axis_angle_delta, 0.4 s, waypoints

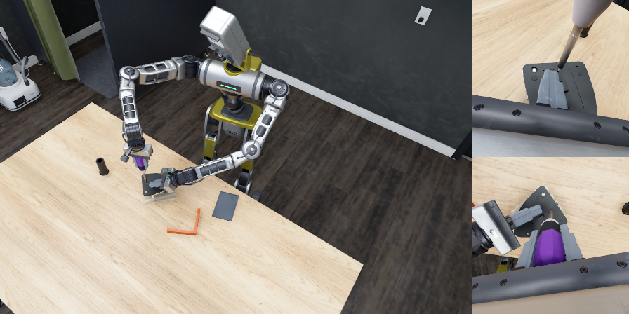R 529 -239 982, 0 1 -100, 18 -98 -1, 32. L 533 -202 859, 22 -84 -49, -97 -26 0, 0. Base. Camera 1326 431 2222, -62 -19 -76, -35 94 5

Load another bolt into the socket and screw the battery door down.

right position: 0.0 0.0 -0.3; gripper: 0.0
left position: 0.0 0.0 0.0; gripper: 0.2
base: 0.0 0.0 0.0
